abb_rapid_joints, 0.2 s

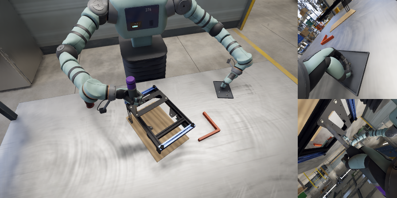R joints 65 49 -52 71 -52 63 -9, 622 -94 269, 70 70 -17, -72 67 -20, 0, tips 31 55 85, 16 28 62, 5 27 61. L joints 9 57 -5 72 121 -83 -46, 395 460 -1, -11 -9 -99, -61 79 0, 0, tips 15 -34 89, 16 -45 90, 5 -37 56. Torso joints 255. Base. Camera 993 -133 744, -63 10 -77, 20 98 -4
T_ROB_R: MoveAbsJ [64.9,49.1,-51.8,70.8,-52.5,62.8,-8.9], vmax, fine, tool0;
T_ROB_R: g_MoveTo 0.0;
T_ROB_R: Set_thumb [30.6,55.0,85.2];
T_ROB_R: Set_index [16.2,28.4,61.6];
T_ROB_R: Set_middle [4.8,27.3,61.1];
T_ROB_L: MoveAbsJ [9.1,56.7,-4.9,72.5,120.8,-83.5,-45.9], vmax, fine, tool0;
T_ROB_L: g_MoveTo 0.0;
T_ROB_L: Set_thumb [15.0,-33.9,88.8];
T_ROB_L: Set_index [15.9,-45.4,90.2];
T_ROB_L: Set_middle [5.3,-37.4,55.6];
Set_torso [254.9];
Set_base [0.0,0.0,0.0];

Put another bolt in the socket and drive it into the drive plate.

T_ROB_R: MoveAbsJ [65.1,49.3,-51.9,71.0,-52.6,62.8,-8.4], vmax, fine, tool0;
T_ROB_R: Set_thumb [29.1,58.7,83.0];
T_ROB_R: Set_index [17.6,37.4,45.6];
T_ROB_R: Set_middle [5.2,39.3,46.1];
T_ROB_L: MoveAbsJ [8.5,57.6,-4.6,73.8,121.2,-83.6,-44.9], vmax, fine, tool0;
T_ROB_L: Set_thumb [15.0,-35.9,87.8];
T_ROB_L: Set_index [15.9,-42.4,89.1];
T_ROB_L: Set_middle [5.3,-37.6,55.0];
